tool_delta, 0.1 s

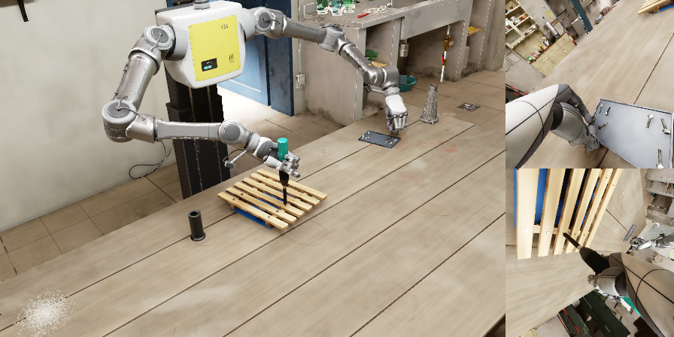R 80 692 1151, 71 28 -64, 47 50 73, 0, tips 25 82 120, 25 78 92, 6 49 79, -12 46 77. L 521 839 1686, 1 100 0, -22 0 98, 0, tips 18 -40 122, 19 -62 124, 7 -47 80, -11 -43 71. Base. Camera 876, -4 50 87, 100 7 0

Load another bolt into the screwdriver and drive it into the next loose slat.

R503501502500501500500t503514489i500497498m499500496r500501496 L500500500t500500500i500500500m500500501r500500500 B500500500
